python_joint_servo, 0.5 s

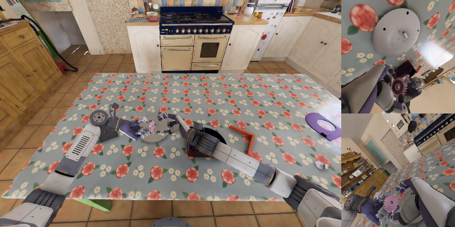R joints 29 36 -59 112 7 -16 116, 499 49 911, 4 97 -22, 100 -3 5, 62, tips 15 8 124, 24 85 125, 6 85 125, -9 40 66, -21 39 59. L joints 20 30 -19 95 99 -79 110, 502 84 904, -1 -97 26, 1 26 97, 30, tips 16 -16 110, 16 -78 111, 6 -45 63, -10 -42 56, -22 -41 51. Torso joints 668. Base. Camera 130 -1 1379, 68 0 -73, 0 -100 0
right.servo_j([0.498, 0.629, -1.030, 1.954, 0.118, -0.286, 2.031])
right.gripper.move(0.062)
right.move_thumb(0.015, 0.008, 0.124)
right.move_index(0.024, 0.085, 0.125)
right.move_middle(0.006, 0.085, 0.125)
right.move_ring(-0.009, 0.040, 0.066)
right.move_little(-0.021, 0.039, 0.059)
left.servo_j([0.345, 0.527, -0.323, 1.654, 1.722, -1.377, 1.922])
left.gripper.move(0.030)
left.move_thumb(0.016, -0.016, 0.110)
left.move_index(0.016, -0.078, 0.111)
left.move_middle(0.006, -0.045, 0.063)
left.move_ring(-0.010, -0.042, 0.056)
left.move_little(-0.022, -0.041, 0.051)
torso.move(0.668)
base.move(0.000, 0.000, 0.000)

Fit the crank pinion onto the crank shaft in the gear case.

right.servo_j([0.404, 0.501, -0.964, 1.926, 0.039, -0.331, 2.025])
right.move_ring(-0.009, 0.040, 0.065)
right.move_little(-0.021, 0.039, 0.060)
left.gripper.move(0.016)
left.move_thumb(0.017, -0.025, 0.108)
left.move_index(0.017, -0.070, 0.109)
left.move_ring(-0.010, -0.043, 0.056)
left.move_little(-0.021, -0.042, 0.052)
